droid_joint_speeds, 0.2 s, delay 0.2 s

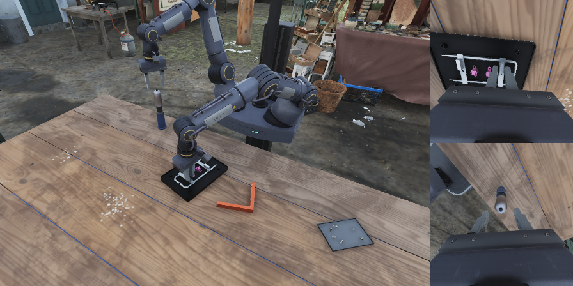R joints 19 -1 -4 103 -19 71 -77, 338 -406 999, 0 0 -100, 86 -51 0, 58. L joints -25 74 0 47 -20 70 -69, 594 -58 805, -2 1 -100, 97 -23 -2, 16. Torso joints 454. Base. Camera 1104 316 1474, -69 -36 -63, -48 88 2

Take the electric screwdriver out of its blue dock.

[0.06, 0.13, -0.06, 0.17, -0.02, -0.32, 0.00, 0.48, 0.17, -0.46, -0.04, 0.60, -0.01, -0.20, 0.02, 0.92, 0.000, 0.000, 0.000, 0.00]
